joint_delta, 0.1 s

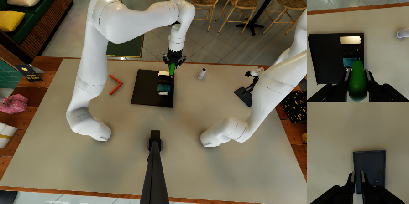R joints -27 38 24 105 -25 44 96, 386 -617 67, 0 7 -100, 50 -87 -6, 11. L joints 49 40 6 67 -4 73 -38, 456 -86 214, 1 -1 -100, -9 -100 1, 32. Camera -97 3 805, 45 2 -89, 5 -100 0

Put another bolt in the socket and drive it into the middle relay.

R472525513464503496490500 L500500500499500502500490
